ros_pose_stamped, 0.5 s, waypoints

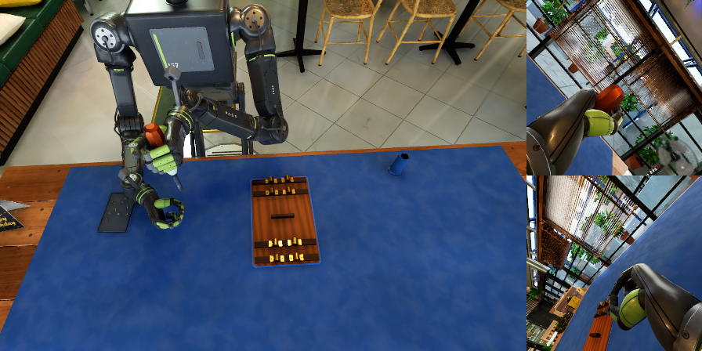R 538 -7 123, 7 100 3, 100 -7 -1, 0, tips 18 39 106, 20 51 108, 7 45 63, -10 42 57, -22 41 52. L 559 -31 418, 63 -77 9, -76 -64 -14, 0, tips 35 -64 102, 20 -37 68, 5 -36 68, -9 -32 64, -22 -30 62. Base. Camera 860 225 824, -53 0 -85, 4 100 -2
right_pose: {position: {x: 0.5381, y: -0.0071, z: 0.1231}, orientation: {x: -0.510, y: -0.474, z: -0.523, w: 0.491}}
right_gripper: {position: 0.0000}
right_thumb: {thumb_x: 0.0180, thumb_y: 0.0388, thumb_z: 0.1061}
right_index: {index_x: 0.0198, index_y: 0.0512, index_z: 0.1080}
right_middle: {middle_x: 0.0066, middle_y: 0.0447, middle_z: 0.0634}
right_ring: {ring_x: -0.0101, ring_y: 0.0424, ring_z: 0.0568}
right_little: {little_x: -0.0218, little_y: 0.0411, little_z: 0.0518}
left_pose: {position: {x: 0.5589, y: -0.0310, z: 0.4180}, orientation: {x: 0.588, y: -0.329, z: 0.689, w: 0.269}}
left_gripper: {position: 0.0000}
left_thumb: {thumb_x: 0.0351, thumb_y: -0.0637, thumb_z: 0.1024}
left_index: {index_x: 0.0199, index_y: -0.0372, index_z: 0.0683}
left_middle: {middle_x: 0.0055, middle_y: -0.0357, middle_z: 0.0683}
left_ring: {ring_x: -0.0090, ring_y: -0.0317, ring_z: 0.0641}
left_little: {little_x: -0.0219, little_y: -0.0301, little_z: 0.0619}
base: {forward: 0.0000, left: 0.0000, turn_left: 0.000}

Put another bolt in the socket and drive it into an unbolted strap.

right_pose: {position: {x: 0.5378, y: -0.0066, z: 0.1234}, orientation: {x: -0.502, y: -0.464, z: -0.533, w: 0.500}}
right_thumb: {thumb_x: 0.0179, thumb_y: 0.0427, thumb_z: 0.1040}
right_index: {index_x: 0.0203, index_y: 0.0478, index_z: 0.1060}
right_middle: {middle_x: 0.0066, middle_y: 0.0448, middle_z: 0.0638}
right_ring: {ring_x: -0.0102, ring_y: 0.0423, ring_z: 0.0571}
right_little: {little_x: -0.0215, little_y: 0.0414, little_z: 0.0522}
left_pose: {position: {x: 0.5591, y: -0.0570, z: 0.4211}, orientation: {x: 0.589, y: -0.330, z: 0.687, w: 0.268}}
left_thumb: {thumb_x: 0.0346, thumb_y: -0.0657, thumb_z: 0.1015}
left_index: {index_x: 0.0218, index_y: -0.0471, index_z: 0.0583}
left_middle: {middle_x: 0.0053, middle_y: -0.0457, middle_z: 0.0583}
left_ring: {ring_x: -0.0101, ring_y: -0.0436, ring_z: 0.0524}
left_little: {little_x: -0.0219, little_y: -0.0411, little_z: 0.0460}
base: {forward: 0.0000, left: 0.0001, turn_left: 0.000}
